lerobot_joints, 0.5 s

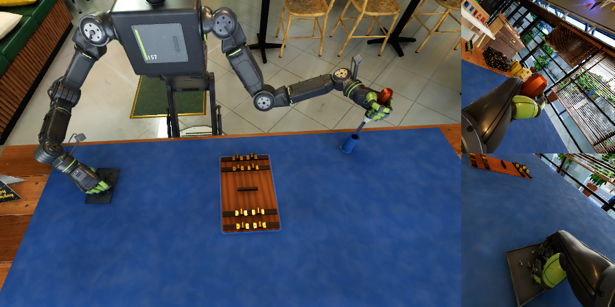R joints 18 45 -18 90 78 -69 -30, 451 -272 1, -17 18 -97, 73 68 0, 1, tips 18 35 106, 19 59 108, 6 43 74, -10 40 66, -21 39 59. L joints 24 26 76 85 63 -65 23, 405 694 270, 96 -28 2, -27 -96 -8, 0, tips 35 -65 102, 20 -37 69, 6 -36 69, -9 -32 65, -22 -30 63. Torso joints 391. Base. Camera 860 225 824, -53 0 -85, 4 100 -2
{"right_j1.pos": 17.6, "right_j2.pos": 44.9, "right_j3.pos": -17.7, "right_j4.pos": 89.7, "right_j5.pos": 78.0, "right_j6.pos": -69.1, "right_j7.pos": -30.4, "right_grip.pos": 1, "right_thumb_x.pos": 17.8, "right_thumb_y.pos": 35.2, "right_thumb_z.pos": 106.3, "right_index_x.pos": 18.5, "right_index_y.pos": 58.6, "right_index_z.pos": 107.8, "right_middle_x.pos": 6.2, "right_middle_y.pos": 43.1, "right_middle_z.pos": 74.0, "right_ring_x.pos": -9.9, "right_ring_y.pos": 40.2, "right_ring_z.pos": 65.8, "right_little_x.pos": -21.4, "right_little_y.pos": 39.4, "right_little_z.pos": 59.2, "left_j1.pos": 24.1, "left_j2.pos": 26.0, "left_j3.pos": 75.7, "left_j4.pos": 85.4, "left_j5.pos": 62.9, "left_j6.pos": -64.9, "left_j7.pos": 23.1, "left_grip.pos": 0, "left_thumb_x.pos": 35.3, "left_thumb_y.pos": -65.1, "left_thumb_z.pos": 102.2, "left_index_x.pos": 19.8, "left_index_y.pos": -37.1, "left_index_z.pos": 69.1, "left_middle_x.pos": 5.6, "left_middle_y.pos": -35.8, "left_middle_z.pos": 69.2, "left_ring_x.pos": -9.2, "left_ring_y.pos": -31.9, "left_ring_z.pos": 65.0, "left_little_x.pos": -21.8, "left_little_y.pos": -30.3, "left_little_z.pos": 62.7, "t1.pos": 390.7, "forward.pos": 0.0, "left.pos": 0.0, "turn_left.pos": 0.0}

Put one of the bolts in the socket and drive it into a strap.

{"right_j1.pos": 17.5, "right_j2.pos": 44.5, "right_j3.pos": -17.9, "right_j4.pos": 89.0, "right_j5.pos": 77.9, "right_j6.pos": -68.7, "right_j7.pos": -31.1, "right_grip.pos": 1, "right_thumb_x.pos": 17.0, "right_thumb_y.pos": 34.3, "right_thumb_z.pos": 106.1, "right_index_x.pos": 18.6, "right_index_y.pos": 59.3, "right_index_z.pos": 107.9, "right_middle_x.pos": 6.2, "right_middle_y.pos": 43.1, "right_middle_z.pos": 74.1, "right_ring_x.pos": -9.9, "right_ring_y.pos": 40.4, "right_ring_z.pos": 65.6, "right_little_x.pos": -21.2, "right_little_y.pos": 39.4, "right_little_z.pos": 59.3, "left_j1.pos": 24.0, "left_j2.pos": 26.1, "left_j3.pos": 75.6, "left_j4.pos": 85.7, "left_j5.pos": 62.5, "left_j6.pos": -65.0, "left_j7.pos": 23.4, "left_grip.pos": 0, "left_thumb_x.pos": 34.1, "left_thumb_y.pos": -71.0, "left_thumb_z.pos": 98.4, "left_index_x.pos": 20.2, "left_index_y.pos": -46.0, "left_index_z.pos": 56.1, "left_middle_x.pos": 6.3, "left_middle_y.pos": -44.8, "left_middle_z.pos": 56.2, "left_ring_x.pos": -9.6, "left_ring_y.pos": -42.1, "left_ring_z.pos": 49.1, "left_little_x.pos": -22.5, "left_little_y.pos": -40.4, "left_little_z.pos": 44.8, "t1.pos": 390.8, "forward.pos": 0.0, "left.pos": 0.1, "turn_left.pos": 0.0}
